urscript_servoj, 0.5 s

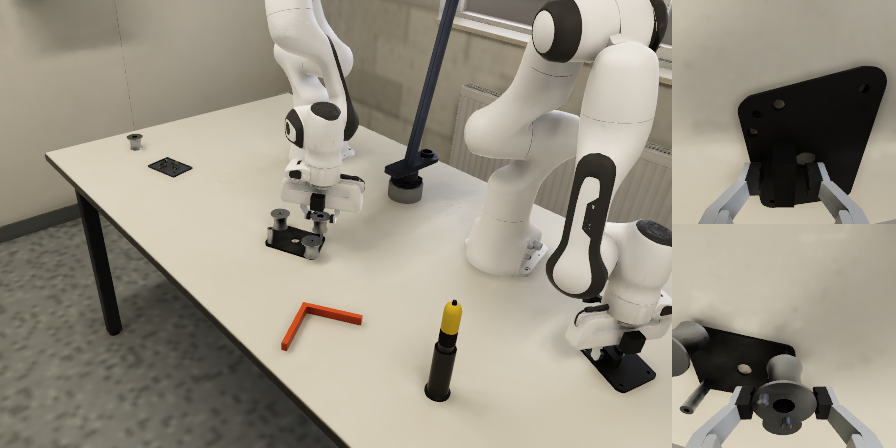R joints 16 23 33 139 -31 26 39, 349 24 72, 0 -2 -100, -59 80 -2, 49. L joints -47 19 -14 156 41 7 -40, 184 708 25, 0 0 -100, -87 49 0, 36. Camera 1164 945 818, -58 -62 -53, -74 67 4
servoj([0.2743, 0.4012, 0.5828, 2.4176, -0.5466, 0.4528, 0.6845]) # right
rq_move(98) # right
servoj([-0.8251, 0.3369, -0.2413, 2.7223, 0.7101, 0.1198, -0.6950]) # left
rq_move(142) # left

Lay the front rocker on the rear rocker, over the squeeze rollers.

servoj([0.2992, 0.4288, 0.5513, 2.4108, -0.5805, 0.4317, 0.7098]) # right
rq_move(129) # right
servoj([-0.8472, 0.3518, -0.2189, 2.7144, 0.7261, 0.1116, -0.7120]) # left
rq_move(255) # left
